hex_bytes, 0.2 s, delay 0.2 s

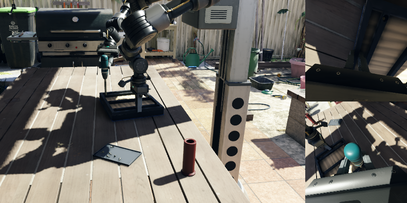R -240 345 1475, -11 63 -77, -99 0 14, 36. L -58 497 1273, 0 100 0, -35 0 94, 13. Base. Camera 543, 1 34 94, 100 -2 0

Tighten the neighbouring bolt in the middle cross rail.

8338027DD8017FC7FBFF080080080C800800800FFF800800800
